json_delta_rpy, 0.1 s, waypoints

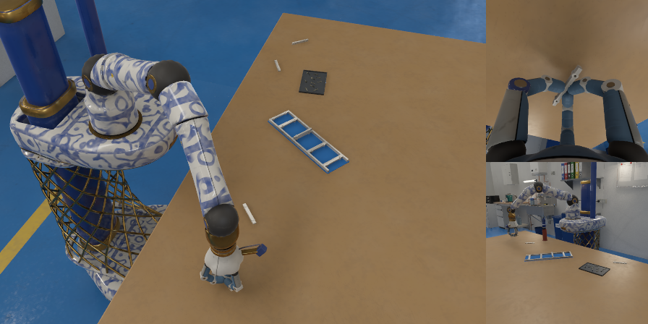R 533 -323 25, 0 0 -100, -3 -100 0, 4, tips 0 -12 131, 7 6 130, -8 6 130. Base. Camera 785 -878 1056, -24 67 -71, 94 33 -1

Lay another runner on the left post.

{"arm": {"position": {"x": -0.5, "y": 13.6, "z": 9.4}, "rotation": {"roll": -0.1, "pitch": -0.1, "yaw": 0.3}, "grip": 0.00, "thumb": {"thumb_x": 0.0, "thumb_y": 3.7, "thumb_z": -1.8}, "index": {"index_x": -2.9, "index_y": -3.5, "index_z": -2.8}, "middle": {"middle_x": 2.7, "middle_y": -3.1, "middle_z": -2.3}}, "base": {"forward": 0.3, "left": -0.8, "turn_left": 0.0}}
